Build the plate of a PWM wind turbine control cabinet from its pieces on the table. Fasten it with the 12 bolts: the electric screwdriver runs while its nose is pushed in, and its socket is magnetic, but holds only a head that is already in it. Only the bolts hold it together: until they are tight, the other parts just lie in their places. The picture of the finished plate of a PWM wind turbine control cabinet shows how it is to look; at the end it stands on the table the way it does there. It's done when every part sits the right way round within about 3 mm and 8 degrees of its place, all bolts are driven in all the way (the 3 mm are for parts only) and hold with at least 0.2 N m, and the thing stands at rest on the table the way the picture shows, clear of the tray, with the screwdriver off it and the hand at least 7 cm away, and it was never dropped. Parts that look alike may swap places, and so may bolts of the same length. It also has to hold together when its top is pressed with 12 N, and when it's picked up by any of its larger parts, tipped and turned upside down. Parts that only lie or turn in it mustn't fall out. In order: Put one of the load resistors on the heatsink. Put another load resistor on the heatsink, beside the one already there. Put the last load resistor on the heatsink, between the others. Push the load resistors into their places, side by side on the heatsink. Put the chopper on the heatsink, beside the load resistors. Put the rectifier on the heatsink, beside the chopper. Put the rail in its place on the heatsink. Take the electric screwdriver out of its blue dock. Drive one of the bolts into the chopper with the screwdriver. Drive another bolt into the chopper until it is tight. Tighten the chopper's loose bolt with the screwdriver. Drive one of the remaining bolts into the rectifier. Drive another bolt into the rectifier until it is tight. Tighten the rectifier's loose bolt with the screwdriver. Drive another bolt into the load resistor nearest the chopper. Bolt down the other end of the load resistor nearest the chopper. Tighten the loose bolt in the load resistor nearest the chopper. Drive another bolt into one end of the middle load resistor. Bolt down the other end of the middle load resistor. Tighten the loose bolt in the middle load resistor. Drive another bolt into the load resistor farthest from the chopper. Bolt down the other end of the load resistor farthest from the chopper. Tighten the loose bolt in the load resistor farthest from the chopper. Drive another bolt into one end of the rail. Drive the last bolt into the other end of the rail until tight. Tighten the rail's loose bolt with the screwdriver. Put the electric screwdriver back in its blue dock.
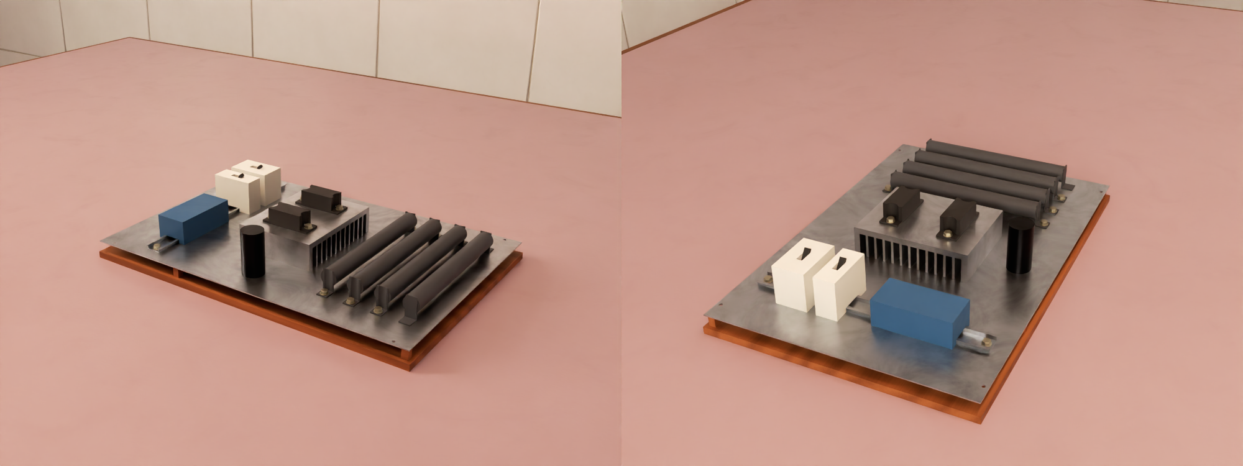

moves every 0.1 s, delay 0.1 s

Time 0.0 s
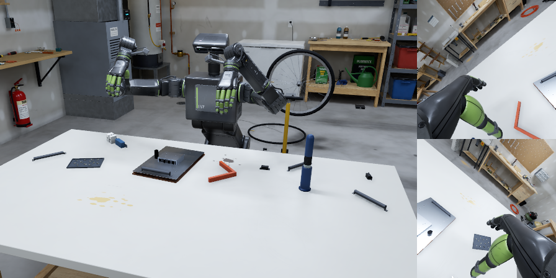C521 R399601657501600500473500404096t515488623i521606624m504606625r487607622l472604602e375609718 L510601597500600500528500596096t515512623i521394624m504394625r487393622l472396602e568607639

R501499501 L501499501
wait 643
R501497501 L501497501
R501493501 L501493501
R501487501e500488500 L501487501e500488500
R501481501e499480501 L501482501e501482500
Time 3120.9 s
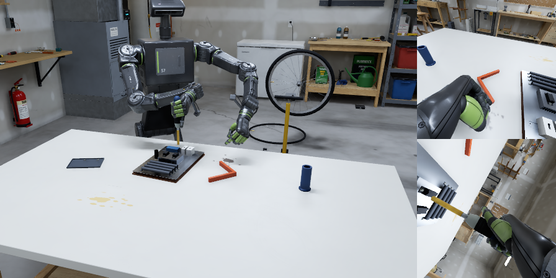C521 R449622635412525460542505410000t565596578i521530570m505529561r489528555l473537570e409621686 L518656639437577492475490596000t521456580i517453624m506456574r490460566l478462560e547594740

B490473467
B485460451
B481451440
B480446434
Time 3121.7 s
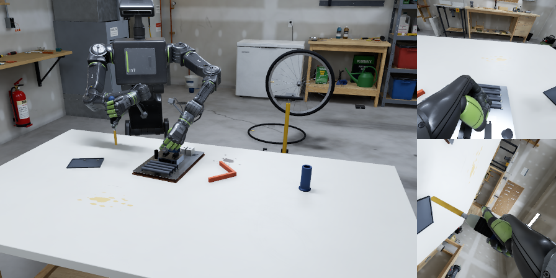C521 R372622638404526487515505401000t565596578i521530570m505529561r489528555l473537570e349621698 L439656623437577510503489599000t521456580i517453624m506456574r490460566l478462560e497594711

B494484479
hold
hold
hold
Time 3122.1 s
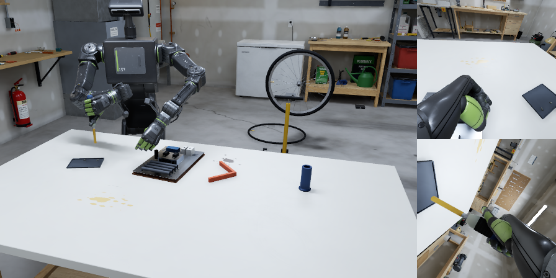C521 R353622643404526494508505400000t565596578i521530570m505529561r489528555l473537570e335621704 L419655622438577515510490599000t521456580i517453624m506456574r490460566l478462560e482594706

hold
hold
hold
hold
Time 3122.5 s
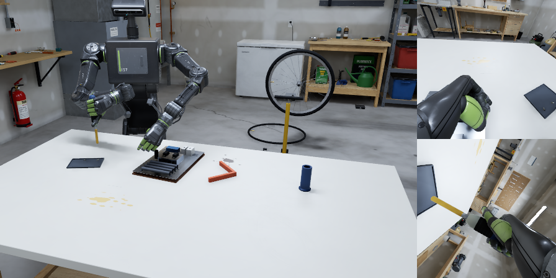C521 R355622642403525494508505400000t565596578i521530570m505529561r489528555l473537570e335621704 L420656622438577514510489599000t521456580i517453624m506456574r490460566l478462560e483594706

hold
hold
hold
hold
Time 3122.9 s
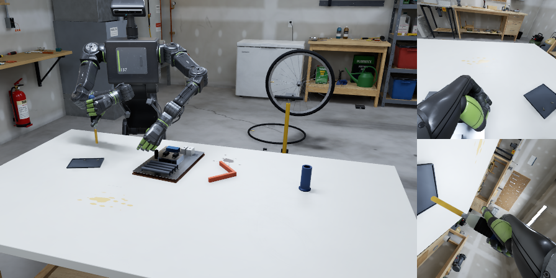C521 R355622642403525494508505400000t565596578i521530570m505529561r489528555l473537570e335621704 L420656622438577514510490599000t521456580i517453624m506456574r490460566l478462560e483594706

hold
hold
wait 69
R499499501
R499506500
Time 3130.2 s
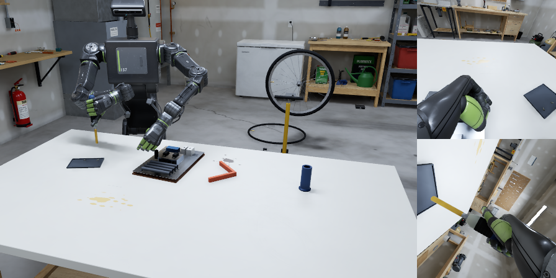C521 R354622642403525494508505400000t565596578i521530570m505529561r489528555l473537570e335621704 L420656622438577514510490599000t521456580i517453624m506456574r490460566l478462560e483594706

R498515499
R498523499
R498527499
R499525499
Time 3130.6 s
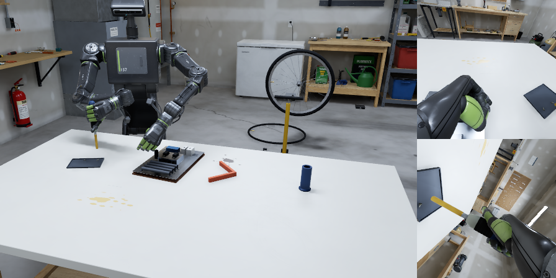C521 R354630641403525494508505400000t565596578i521530570m505529561r489528555l473537570e335623706 L420656622438577514510490599000t521456580i517453624m506456574r490460566l478462560e483594706

R499520499
R499512500
hold
hold
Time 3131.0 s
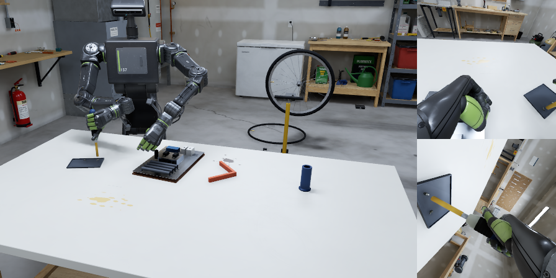C521 R354638641403525494508505400000t565596578i521530570m505529561r489528555l473537570e336626708 L420656622438577514510490599000t521456580i517453624m506456574r490460566l478462560e483594706

hold
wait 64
R499501501
R499505501
R499507501500500499500
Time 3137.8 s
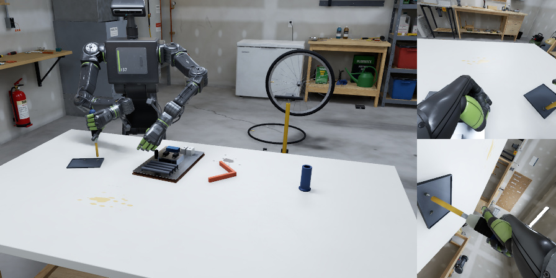C521 R354639641403525494508505400000t565596578i521530570m505529561r489528555l473537570e336626708 L420656622438577514510490599000t521456580i517453624m506456574r490460566l478462560e483594706

R499506501
R499503501
R500501501
R500500501
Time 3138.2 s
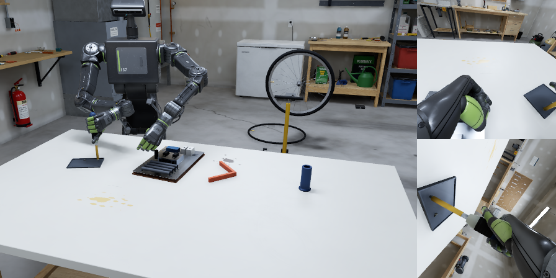C521 R354642641404526494508505400000t565596578i521530570m505529561r489528555l473537570e336627709 L420656622438577514510490599000t521456580i517453624m506456574r490460566l478462560e483594706

R499501501
hold
hold
hold
hold
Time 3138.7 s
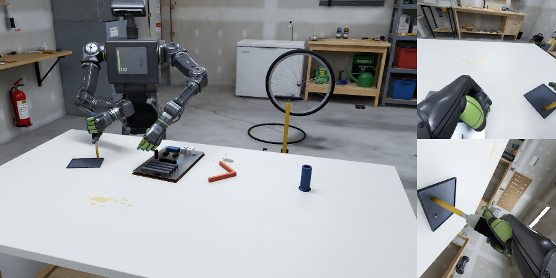C521 R354642641404526494508505400000t565596578i521530570m505529561r489528555l473537570e337628710 L420656622438577514510490599000t521456580i517453624m506456574r490460566l478462560e483594706

hold
hold
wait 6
R499499501
R500498500500498500500
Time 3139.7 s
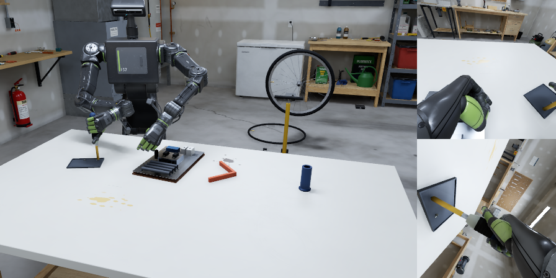C521 R354642641404526494508505400000t565596578i521530570m505529561r489528555l473537570e337628710 L420656622438577514510490599000t521456580i517453624m506456574r490460566l478462560e482594706

R500498498500495500500
R500498496500491500500
R499498495500487500500
R500498494499484500500
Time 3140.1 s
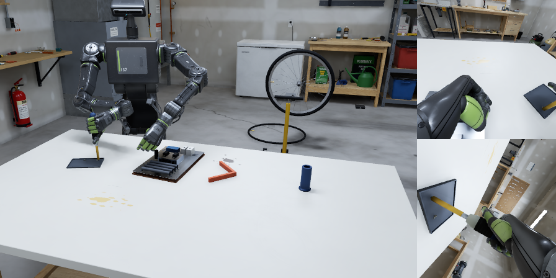C521 R354642639404526487515505401000t565596578i521530570m505529561r489528555l473537570e334628710 L420656622438577514510490599000t521456580i517453624m506456574r490460566l478462560e483594706

R501498492499483499500
R501498491500482499500e475497502
R502498491500482500500
R502499491500482500500
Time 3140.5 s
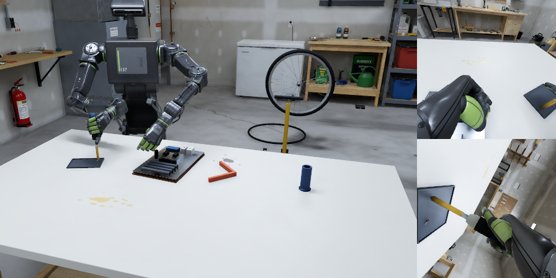C521 R355642634411526463540505408000t565596578i521530570m505529561r489528555l473537570e324629712 L420656622438577514510490599000t521456580i517453624m506456574r490460566l478462560e483594706

R503499492500481499500
R503499493500481499500
R503499493500482499500
R503499492500482500500
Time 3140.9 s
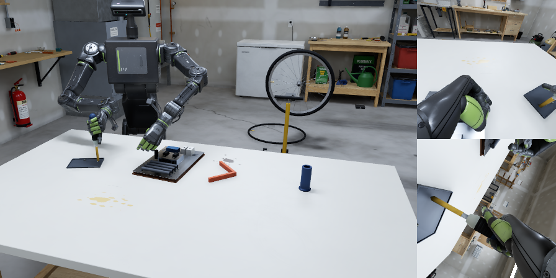C521 R357642629425526440563505423000t565596578i521530570m505529561r489528555l473537570e313627713 L420656622438577514510490599000t521456580i517453624m506456574r490460566l478462560e483594706

R504499492499482500500
R505499493499482499500e477488501
R505499494500481499500
R504498494500481500500
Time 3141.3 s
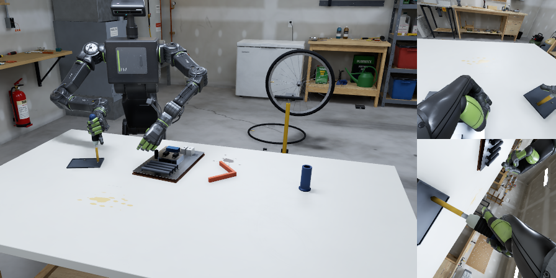C521 R360642625443526422582504442000t565596578i521530570m505529561r489528555l473537570e303623714 L420656622438577514510490599000t521456580i517453624m506456574r490460566l478462560e482594706

R504499495500482500500
R505499495500482500500
R506499495500481500500
R505498495500482500500
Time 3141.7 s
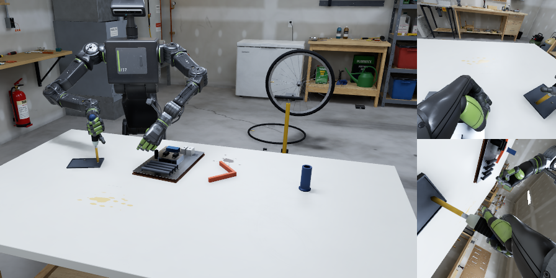C521 R363642621467526409594505467000t565596578i521530570m505529561r489528555l473537570e295617715 L420656622438577514510490599000t521456580i517453624m506456574r490460566l478462560e483594706

R505498495500482499500
R505498496500484499500
R504498498500488500500
R503498499500492500500
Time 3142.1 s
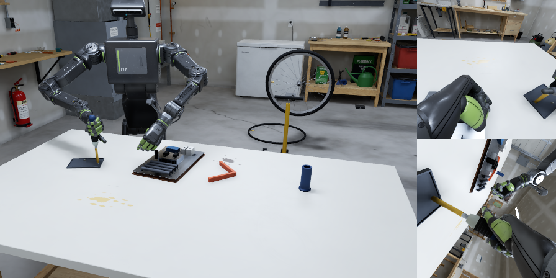C521 R367642619492526404600504492000t565596578i521530570m505529561r489528555l473537570e290612714 L420656622438577514510490599000t521456580i517453624m506456574r490460566l478462560e483594706

hold
R500497501
R500495501
R500493501
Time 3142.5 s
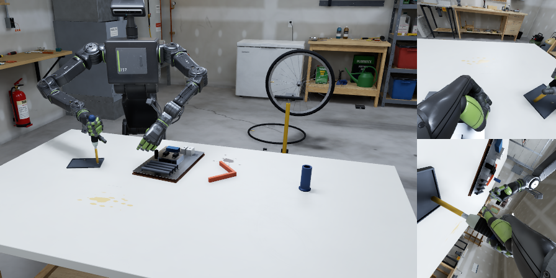C521 R368642618498526403600504499000t565596578i521530570m505529561r489528555l473537570e290610714 L420656622438577514510490599000t521456580i517453624m506456574r490460566l478462560e483594706

R500492501
R500491501
R500491501
R500493502
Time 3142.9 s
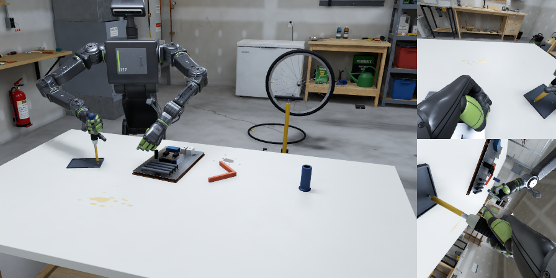C521 R367639618498526403600504499000t565596578i521530570m505529561r489528555l473537570e289608713 L420656622438577514510490599000t521456580i517453624m506456574r490460566l478462560e483594706

hold
R501497501
R501498501
hold
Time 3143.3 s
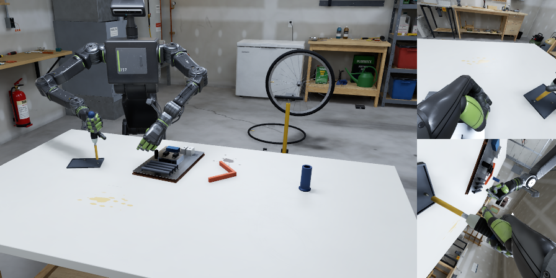C521 R367638618498526403600504499000t565596578i521530570m505529561r489528555l473537570e289607713 L420656622438577514510490599000t521456580i517453624m506456574r490460566l478462560e483594706

hold
hold
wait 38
R499498501501502501500
R498498501501506501500
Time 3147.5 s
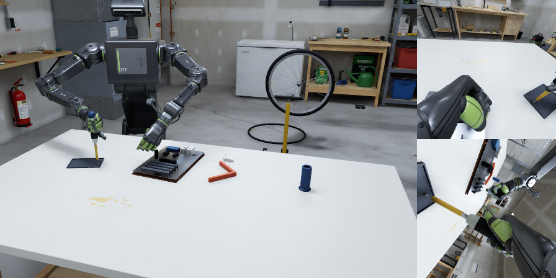C521 R367638618498526404600504499000t565596578i521530570m505529561r489528555l473537570e289607713 L420656622438577514510490599000t521456580i517453624m506456574r490460566l478462560e483594706

R498498502500511500500
R496499503500515500500
R495498503500517500500
R495498503500518500500
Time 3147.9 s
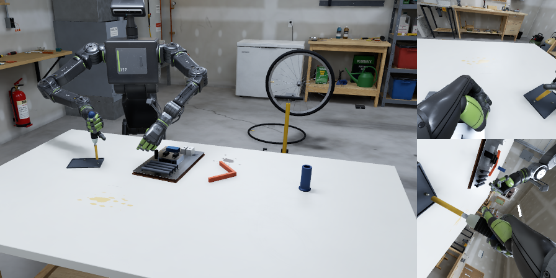C521 R365638618481526405598505481000t565596578i521530570m505529561r489528555l473537570e291610713 L420656622438577514510490599000t521456580i517453624m506456574r490460566l478462560e483594706

R495499504500519500500
R495498504500519500500
R495498505500519500500e520510494
R495498505500519500500
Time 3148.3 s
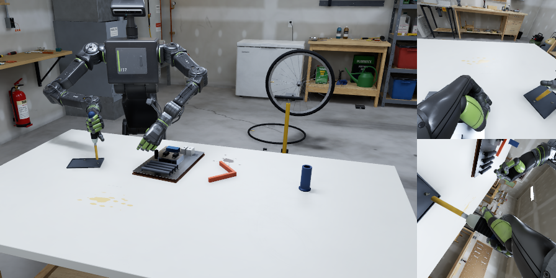C521 R362638620455526414589505455000t565596578i521530570m505529561r489528555l473537570e297616712 L420656622438577514510490599000t521456580i517453624m506456574r490460566l478462560e483594706

R496499505501519500500
R496498505501519500500
R496498505500519500500
R496499506500519500500
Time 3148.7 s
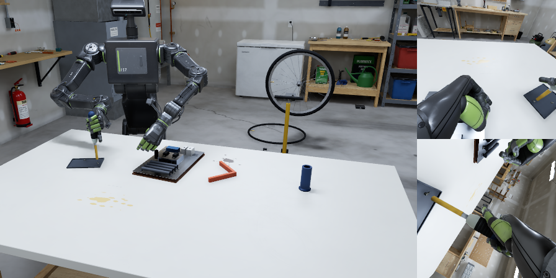C521 R359638623433526430573505432000t565596578i521530570m505529561r489528555l473537570e307620710 L420656622438577514510490599000t521456580i517453624m506456574r490460566l478462560e483594706

R497498506500519500500
R498498506500519500500
R498498506500519500500
R498498506500518500500
